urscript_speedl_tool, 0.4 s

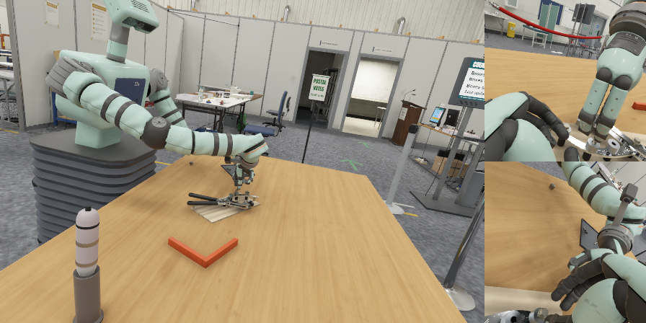R 40 384 927, 0 100 1, -13 -1 99, 14, tips 12 26 104, 20 53 105, 5 53 106. L 43 395 974, -39 50 -77, -89 0 45, 5, tips 15 -27 90, 15 -52 92, 5 -36 62. Base. Camera 449, 4 30 95, 99 -14 0

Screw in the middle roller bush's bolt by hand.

speedl(in_tool([0.004, -0.004, 0.030, 0.00, 0.00, -0.01]), a=5) # right
rq_move(211) # right
set_thumb([0.000, 0.000, 0.000]) # right
set_index([0.000, 0.000, 0.000]) # right
set_middle([0.000, 0.000, 0.000]) # right
speedl(in_tool([0.000, 0.000, 0.000, 0.00, 0.00, 0.00]), a=5) # left
rq_move(242) # left
set_thumb([0.000, 0.000, 0.000]) # left
set_index([0.000, 0.000, 0.000]) # left
set_middle([0.000, 0.000, 0.000]) # left
set_base([0.000, 0.000, 0.000])
